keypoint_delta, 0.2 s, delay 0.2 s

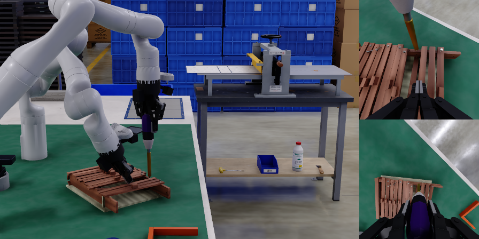R -95 443 1702, 2 100 -1, 68 -2 -73, 36. L -163 592 1623, 34 85 41, 68 9 -73, 0. Camera 669, 0 24 97, 100 0 0

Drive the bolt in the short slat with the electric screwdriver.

R501502500523499472474501525 L500508500503500497497499503
